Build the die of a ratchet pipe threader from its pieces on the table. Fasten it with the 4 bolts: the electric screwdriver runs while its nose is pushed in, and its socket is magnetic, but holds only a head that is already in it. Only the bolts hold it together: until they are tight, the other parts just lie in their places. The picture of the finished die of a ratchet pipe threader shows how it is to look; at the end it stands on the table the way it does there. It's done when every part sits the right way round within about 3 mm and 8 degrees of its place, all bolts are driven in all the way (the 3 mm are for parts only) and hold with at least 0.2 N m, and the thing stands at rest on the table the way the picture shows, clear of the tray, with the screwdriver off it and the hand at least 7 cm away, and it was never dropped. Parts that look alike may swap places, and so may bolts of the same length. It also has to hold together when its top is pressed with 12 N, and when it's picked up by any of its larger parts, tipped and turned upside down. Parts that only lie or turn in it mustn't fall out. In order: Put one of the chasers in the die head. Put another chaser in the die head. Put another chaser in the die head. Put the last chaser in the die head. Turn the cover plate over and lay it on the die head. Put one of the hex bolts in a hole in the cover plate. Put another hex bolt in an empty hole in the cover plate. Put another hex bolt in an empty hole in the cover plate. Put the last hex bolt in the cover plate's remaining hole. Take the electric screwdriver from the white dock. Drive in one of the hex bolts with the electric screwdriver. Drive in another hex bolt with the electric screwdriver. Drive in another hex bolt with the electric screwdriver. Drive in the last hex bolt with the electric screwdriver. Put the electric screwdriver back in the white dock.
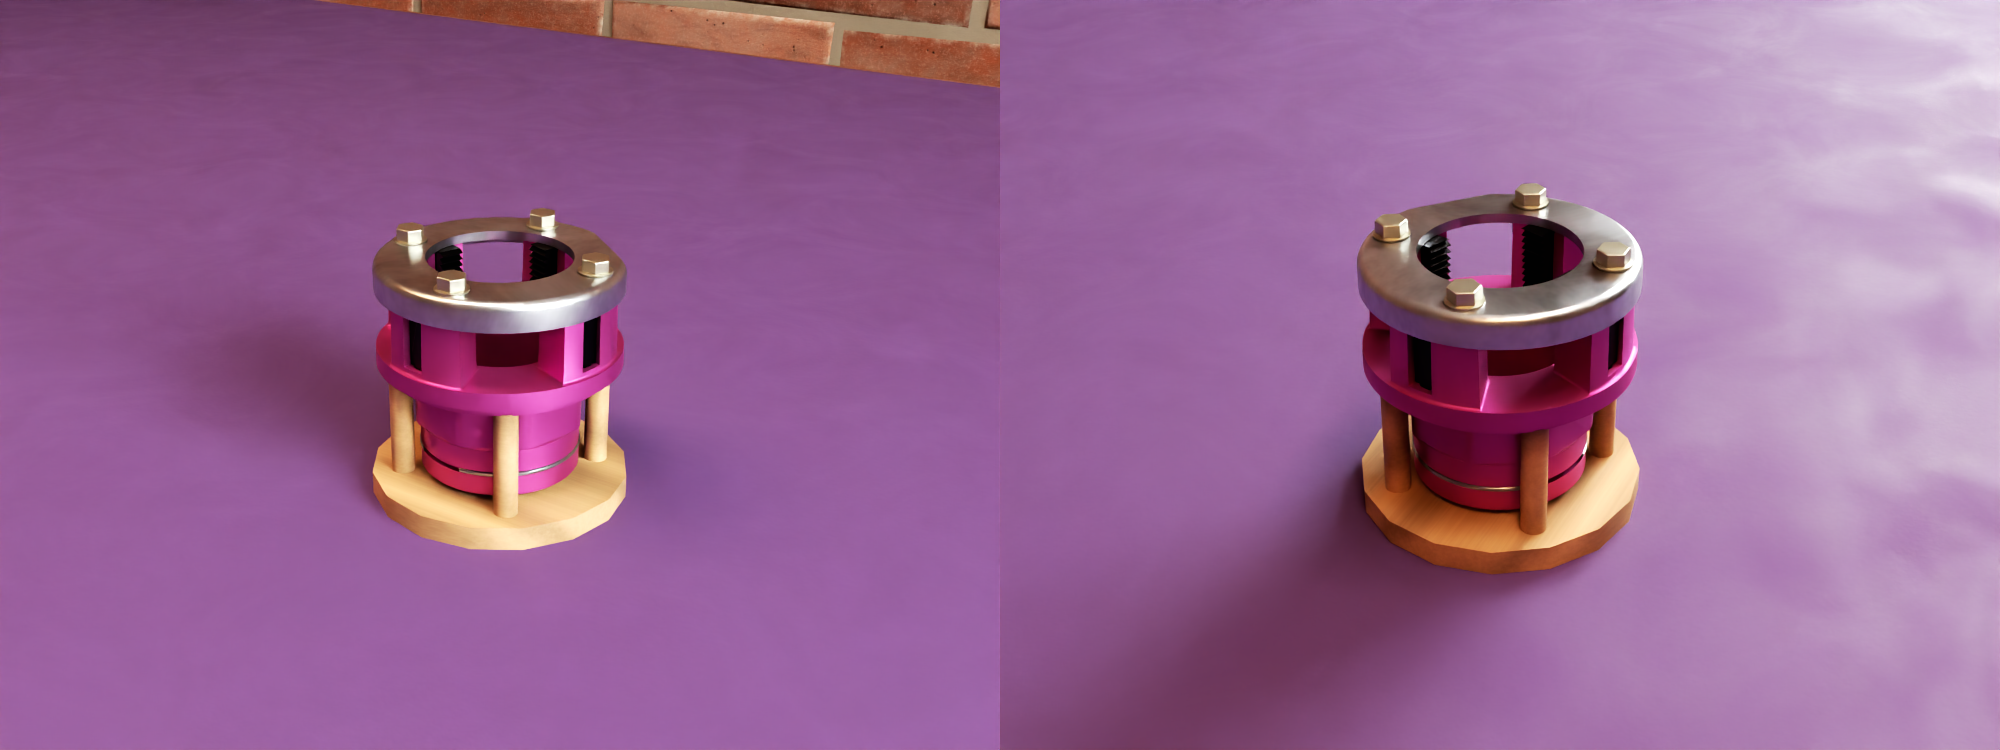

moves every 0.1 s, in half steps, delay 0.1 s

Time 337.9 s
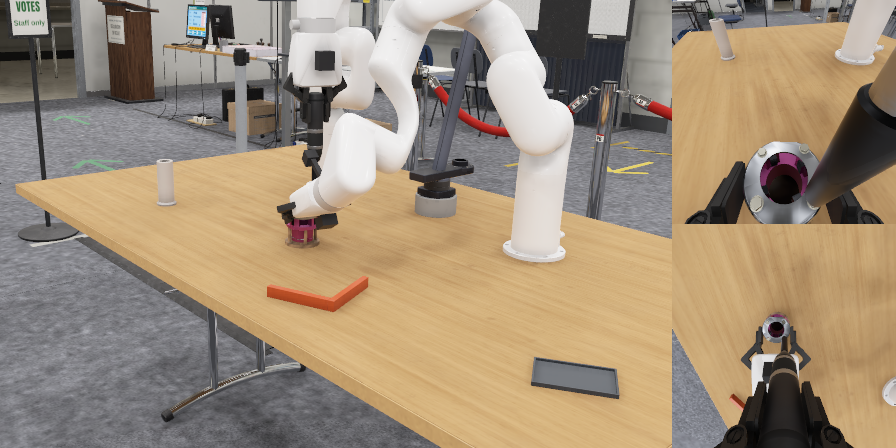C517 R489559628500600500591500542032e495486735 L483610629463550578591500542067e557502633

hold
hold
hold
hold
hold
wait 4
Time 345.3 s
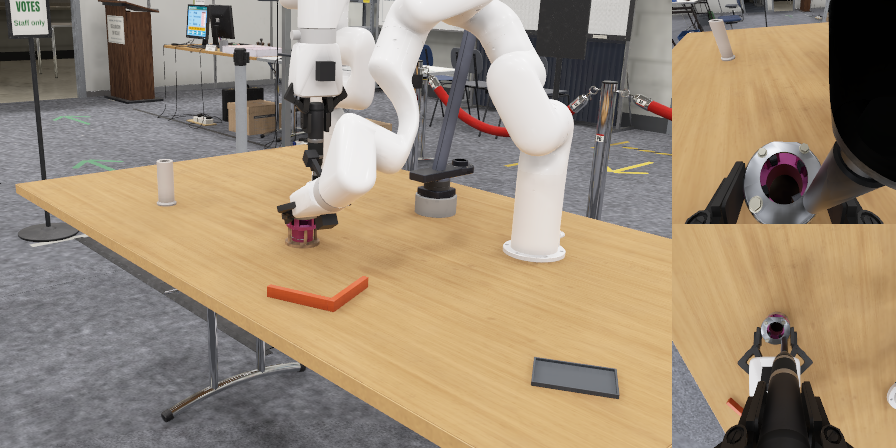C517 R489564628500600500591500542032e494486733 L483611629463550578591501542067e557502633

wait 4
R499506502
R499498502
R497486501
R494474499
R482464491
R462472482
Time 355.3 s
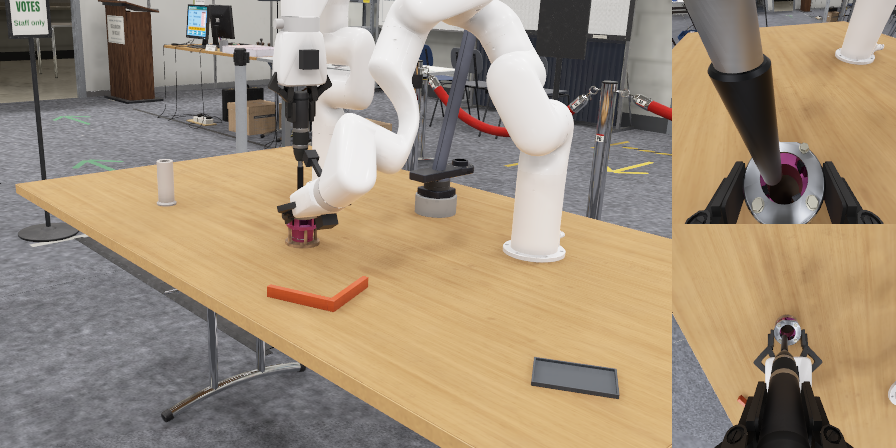C517 R481558629501600499591500542032e493486733 L483611629463550578591501542067e557502633

R514500545497500501500
R509502527
R504502515
hold
hold
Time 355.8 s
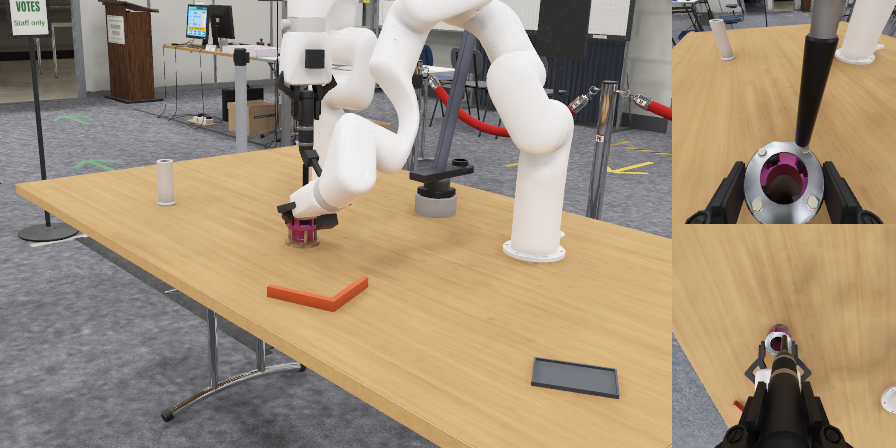C517 R484559637501600497591501542032e500485744 L483611629463550578591501542067e557502633

hold
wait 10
R501496498
hold
R503496499
R503498499
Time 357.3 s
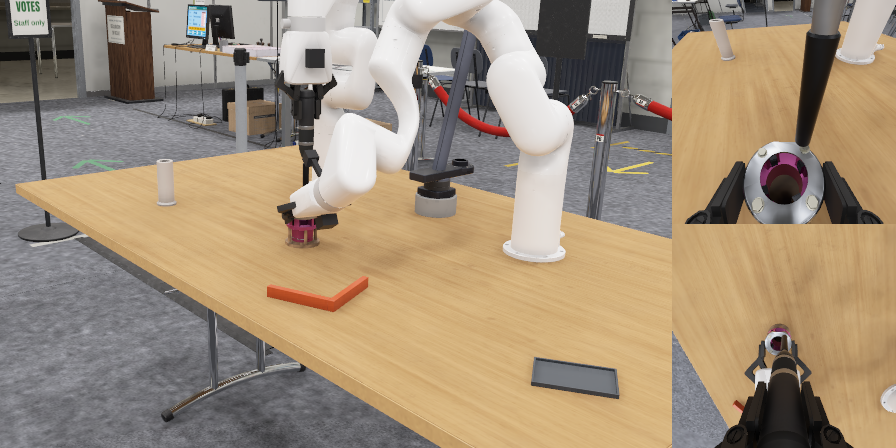C517 R484559637501600497591501542032e500485744 L483611629463550578591501542067e557502633

R504500497
R501500498
hold
hold
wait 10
R500500500
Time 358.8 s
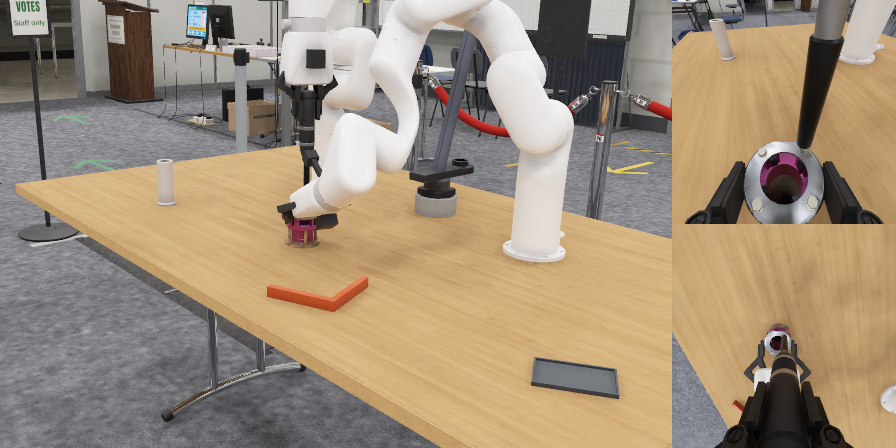C517 R484559637501600497591501542032e500485743 L483611629463550578591501542067e557502633

R503506499
R503510499
R503510499
R500508500
R500512500499500497500
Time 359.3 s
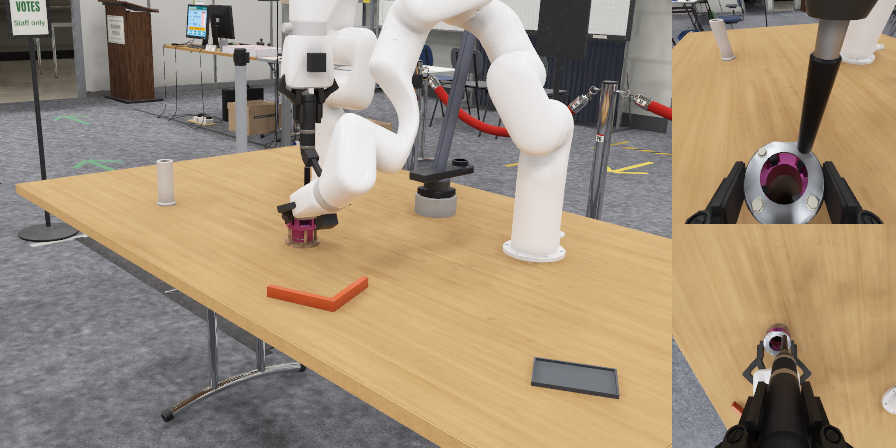C517 R485561637501600498591500542032e500485743 L483611629463550578591501542067e557502633

R500510500
R500512500
R502510501
hold
R502510501
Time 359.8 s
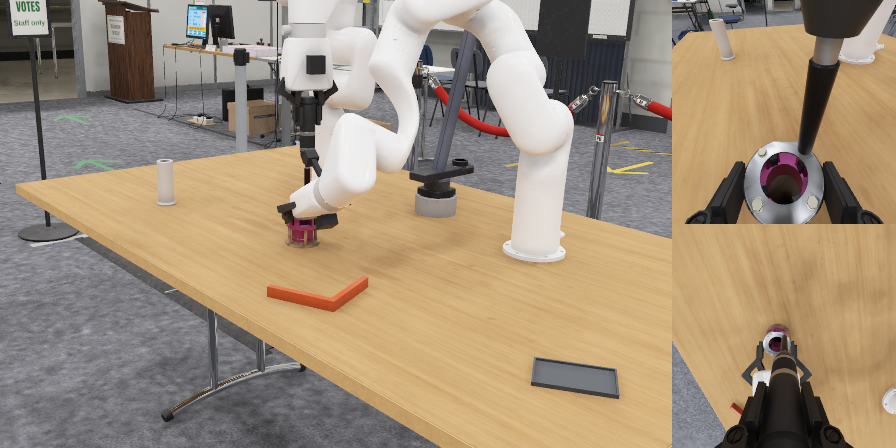C517 R484562637501600498591500542032e499485743 L483611629463550578591501542067e557502633

R502512501
hold
hold
hold
hold
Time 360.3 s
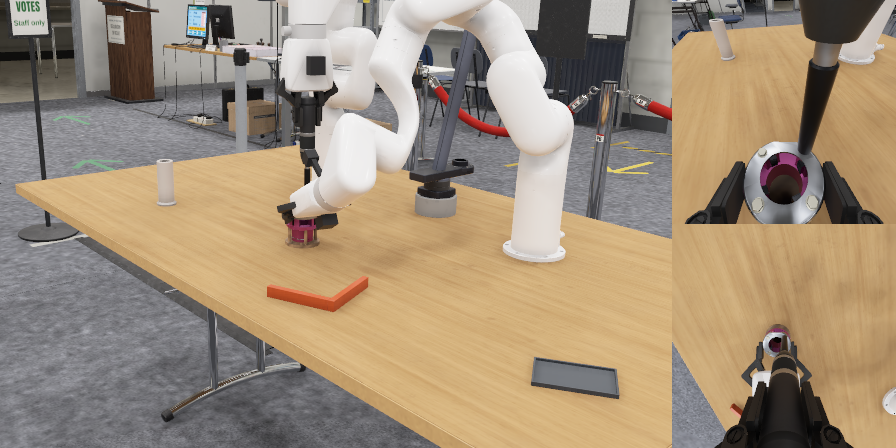C517 R484562637501600498591500542032e499485742 L483611629463551578591501542067e557502633

R502510501
hold
R502512501
hold
hold
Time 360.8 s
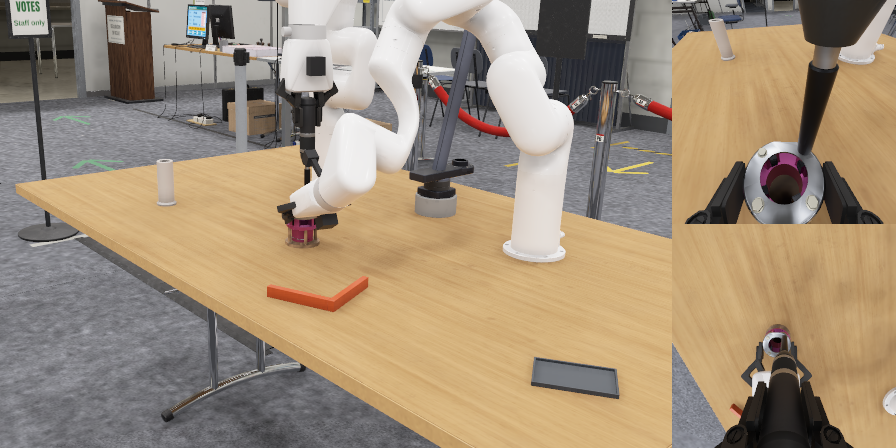C517 R484563637501600498591500542032e499485742 L483611629463551578591501542067e557502633

R502510501498500499500
hold
hold
hold
R500510500
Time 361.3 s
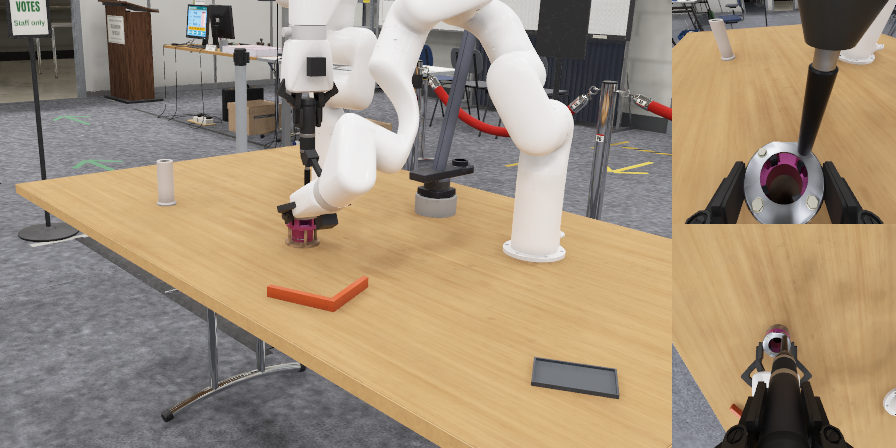C517 R484563637501600498591500542032e499485743 L483611629463551578591501542067e557502633

R500512500
hold
hold
hold
hold
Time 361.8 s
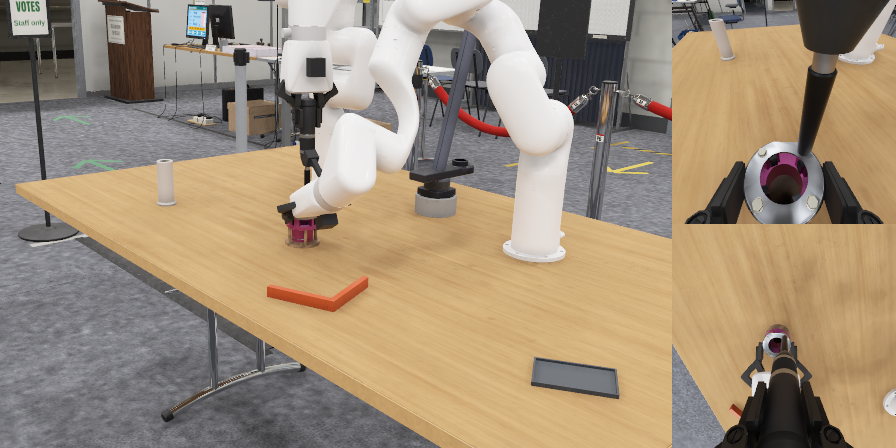C517 R484563636501600498591500542032e499485742 L483611629463551578591501542067e557502633

hold
R501510503
hold
R502510501
hold
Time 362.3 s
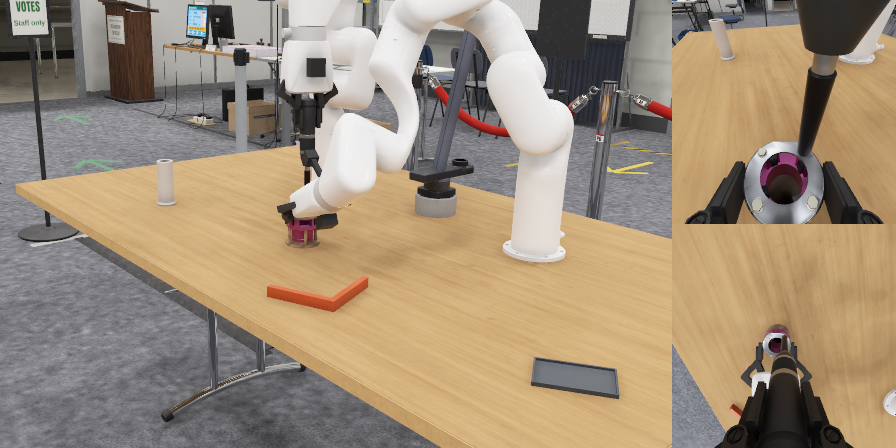C517 R484563637501600498591500542032e499485743 L483611629463551578591501542067e557502633

R500512500
hold
hold
hold
hold
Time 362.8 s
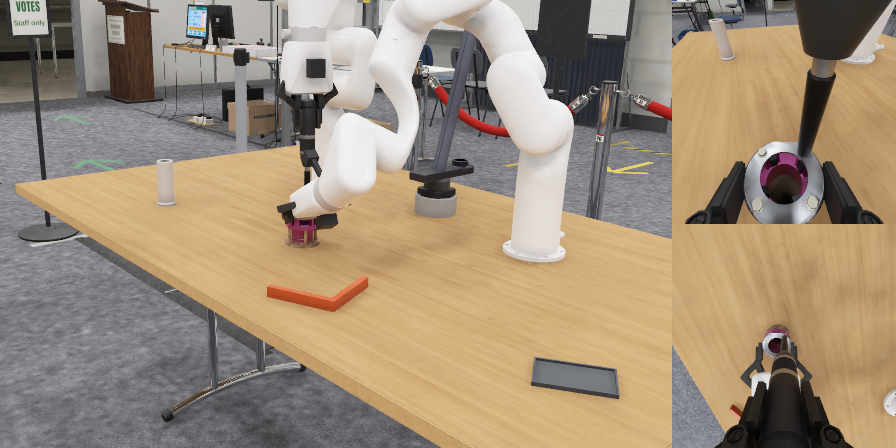C517 R484563637501600498591500542032e499485742 L483611629463551578591501542067e557502633

hold
hold
hold
hold
hold
